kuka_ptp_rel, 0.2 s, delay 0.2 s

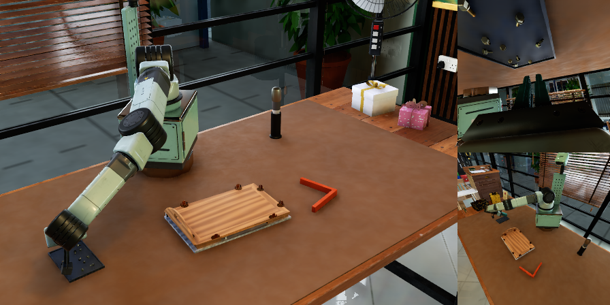R joints 75 99 -65 44 -147 -97 -53, -143 -515 50, -43 68 -59, -84 -54 0, 11. Camera 485 -1601 875, -14 88 -45, 99 15 -2

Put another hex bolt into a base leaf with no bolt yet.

PTP_REL {A1 0.63, A2 0.66, A3 0.10, A4 -1.79, A5 0.17, A6 -0.58, A7 0.85}
